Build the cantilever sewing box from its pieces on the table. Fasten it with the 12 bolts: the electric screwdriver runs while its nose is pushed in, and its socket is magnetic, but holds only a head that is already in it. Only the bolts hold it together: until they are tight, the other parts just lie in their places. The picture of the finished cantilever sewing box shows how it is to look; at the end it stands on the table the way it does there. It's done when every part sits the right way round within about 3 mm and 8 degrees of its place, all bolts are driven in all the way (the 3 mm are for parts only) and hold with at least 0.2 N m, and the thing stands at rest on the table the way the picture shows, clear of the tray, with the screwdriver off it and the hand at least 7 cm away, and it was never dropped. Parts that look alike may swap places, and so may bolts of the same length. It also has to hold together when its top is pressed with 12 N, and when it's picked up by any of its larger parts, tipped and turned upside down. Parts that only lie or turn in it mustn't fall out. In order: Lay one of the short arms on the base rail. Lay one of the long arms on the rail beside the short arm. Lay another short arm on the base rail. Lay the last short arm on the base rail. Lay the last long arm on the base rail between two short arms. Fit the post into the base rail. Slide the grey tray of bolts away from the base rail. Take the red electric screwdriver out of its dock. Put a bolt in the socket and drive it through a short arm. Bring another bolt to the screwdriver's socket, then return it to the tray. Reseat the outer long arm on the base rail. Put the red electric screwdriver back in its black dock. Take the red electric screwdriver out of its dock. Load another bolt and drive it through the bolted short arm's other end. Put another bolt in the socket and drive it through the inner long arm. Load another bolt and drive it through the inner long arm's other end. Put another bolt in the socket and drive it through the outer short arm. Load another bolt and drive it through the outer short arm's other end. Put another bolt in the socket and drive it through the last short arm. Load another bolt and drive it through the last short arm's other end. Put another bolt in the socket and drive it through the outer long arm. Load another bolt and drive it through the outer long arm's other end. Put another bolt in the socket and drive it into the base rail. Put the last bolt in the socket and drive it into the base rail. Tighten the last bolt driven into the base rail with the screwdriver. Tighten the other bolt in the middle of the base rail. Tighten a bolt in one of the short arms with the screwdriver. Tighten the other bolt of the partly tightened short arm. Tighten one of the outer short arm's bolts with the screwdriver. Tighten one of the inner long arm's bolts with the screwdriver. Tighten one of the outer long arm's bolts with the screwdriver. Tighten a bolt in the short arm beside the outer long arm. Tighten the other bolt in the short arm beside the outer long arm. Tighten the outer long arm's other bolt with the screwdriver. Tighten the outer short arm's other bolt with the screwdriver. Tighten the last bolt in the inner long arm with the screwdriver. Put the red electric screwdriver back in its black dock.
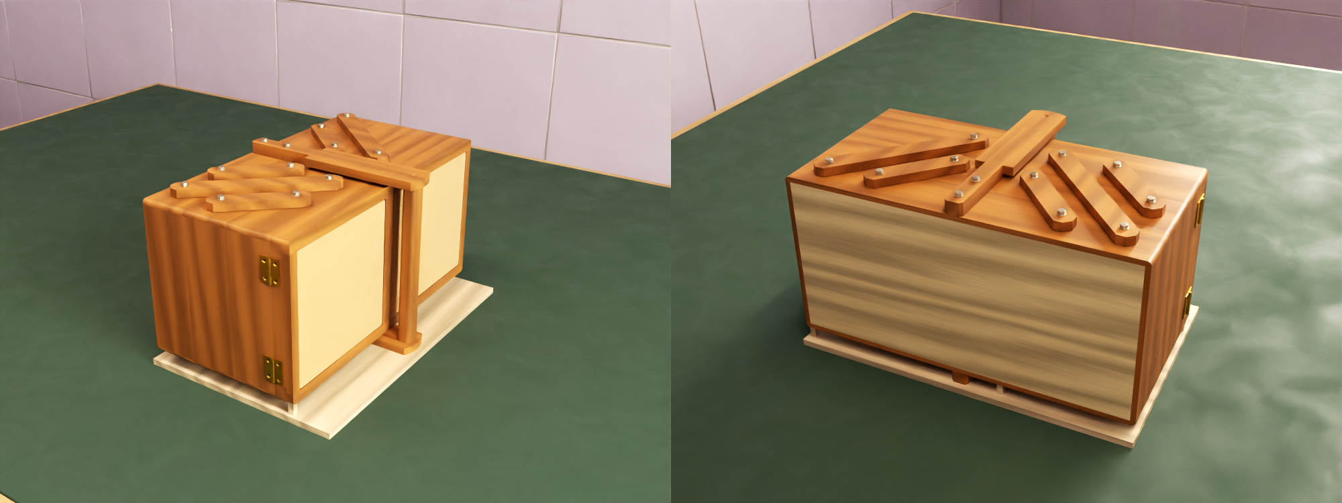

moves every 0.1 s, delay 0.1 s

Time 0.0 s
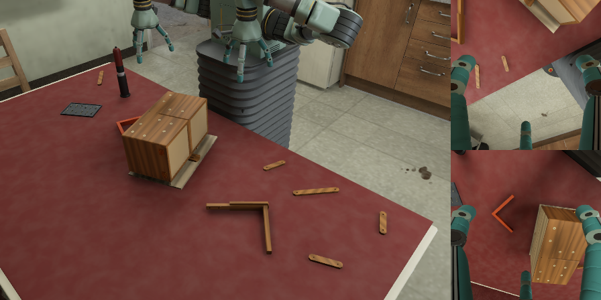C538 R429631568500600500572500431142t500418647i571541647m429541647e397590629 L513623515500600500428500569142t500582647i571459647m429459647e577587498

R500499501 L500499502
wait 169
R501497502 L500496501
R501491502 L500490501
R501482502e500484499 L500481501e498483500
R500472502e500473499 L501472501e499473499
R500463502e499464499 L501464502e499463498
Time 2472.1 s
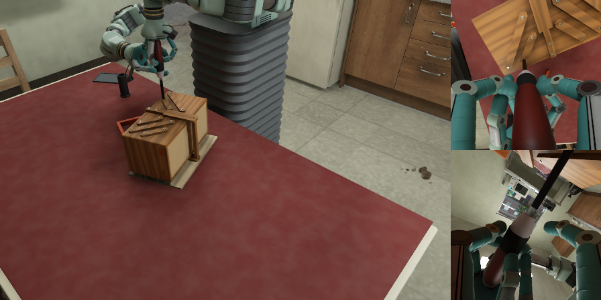C538 R443634542582510443557500582061t500461647i533519646m467519647e391632646 L442630539498600495475495403026t500523632i518490632m482491632e508575515

L502502500
R501499500t500502500i497499500
Rt500505498i493496498m508496498
Rt500515495i482490493m519489493
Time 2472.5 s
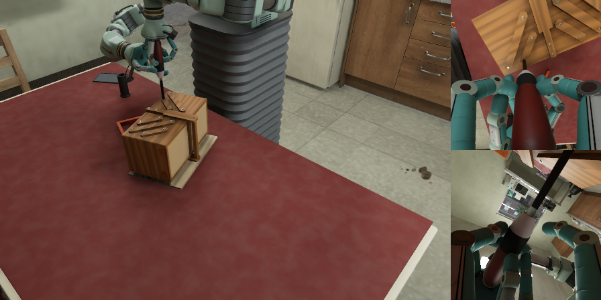C538 R443634542582510443557500582055t500463647i530517647m469518647e391632646 L442630539498600495475495403026t500523632i518490632m482491632e508575515

Rt500524491i473484486m530483486 L501502500
Rt500524491i477487487m529482485
Rt500501501i514508506m494500503 Lm517512486
Ri521509508m480507507
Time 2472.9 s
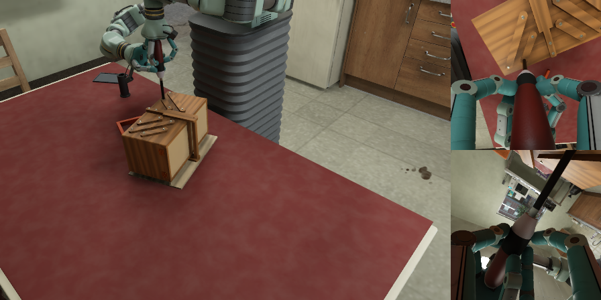C538 R443634541582510443557501582026t500467646i511509640m489510640e391632645 L442631539498600495475495403026t500523632i518490632m482491632e508576515

Ri524510508m477508507
Ri511504502m481506504
Rt500502500i497498500m491500503
Rt500502499m501497500
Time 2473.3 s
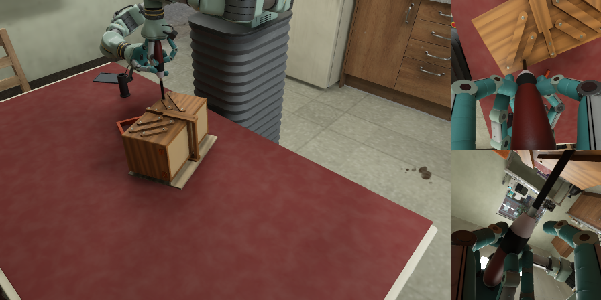C538 R443635542582510443557501582055t500464647i533518648m472519646e391632646 L442630539498600495475495403026t500523632i518490632m482491632e508576515

Rm511494499 L501502500
Ri494497499m507497499
Rt500501500m507497499 L501502501
Ri496498500m507496499
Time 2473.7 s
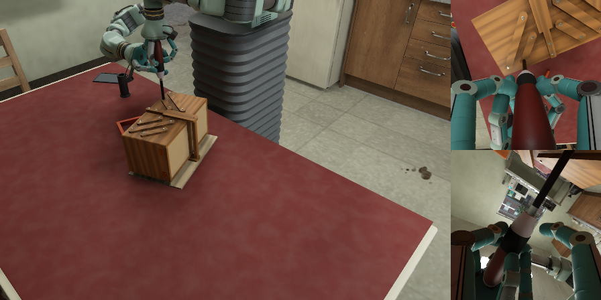C538 R443634542582510443557500582051t500464647i526515647m470517648e391632646 L442631539498600495475495403026t500523632i518490632m482491632e508576515

Ri498499500
Rm507496498
Rt500504499i497498499
Rt500513496i487493494m517491493 Li484510489
